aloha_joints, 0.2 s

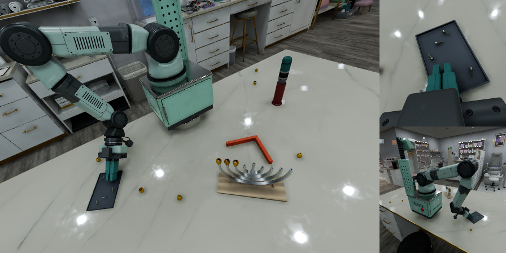R joints 93 69 4 134 -37 -63 -22, 139 -407 782, 58 -50 -65, -65 -76 -1, 6. Camera 637 -253 1330, -67 29 -68, 51 84 -15
[1.619, 1.196, 0.073, 2.334, -0.653, -1.104, -0.376, 0.07]

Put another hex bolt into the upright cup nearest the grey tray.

[1.594, 1.136, 0.081, 2.363, -0.612, -1.053, -0.355, 0.07]
